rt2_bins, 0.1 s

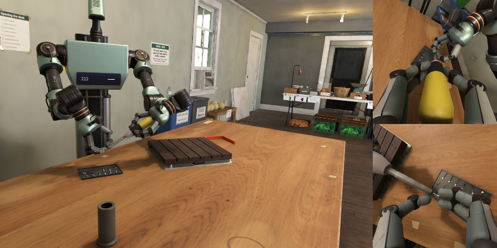R 621 -67 843, 16 51 -85, 56 -76 -34, 11, tips 0 -15 129, 12 14 131, -12 13 131. L 626 48 914, 2 -86 -51, -81 -31 49, 24, tips 0 24 145, 12 -16 146, -12 -17 146. Base. Camera 1608 -264 1168, -86 47 -21, 47 88 5

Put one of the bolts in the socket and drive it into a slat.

0 128 128 128 128 128 128 232 128 128 128 128 128 128 128 128 128 128 128 128 128 128 128 237 128 128 128 128 128 128 128 128 128 128 128 128
